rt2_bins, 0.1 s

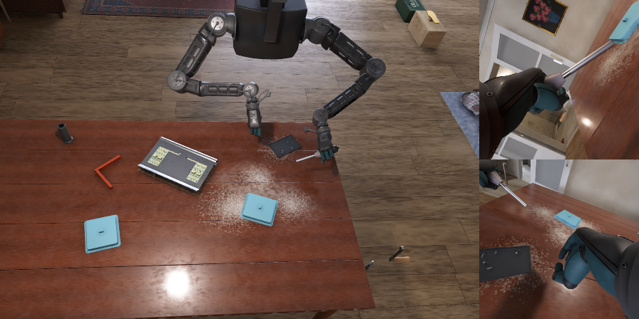R 420 -26 96, 2 27 -96, 100 -8 0, 2, tips 17 34 107, 18 60 108, 7 43 74, -10 40 66. L 616 277 123, 58 38 -72, -81 30 -50, 0, tips 36 -63 103, 20 -35 71, 5 -33 70, -9 -31 65. Base. Camera 1563 -269 1419, -59 8 -80, 3 100 8

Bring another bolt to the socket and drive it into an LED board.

0 128 128 128 128 128 128 248 128 128 128 128 128 128 128 128 128 128 128 128 128 128 128 128 128 128 255 128 128 128 128 128 128 128 128 128 128 128 128 128 128 139
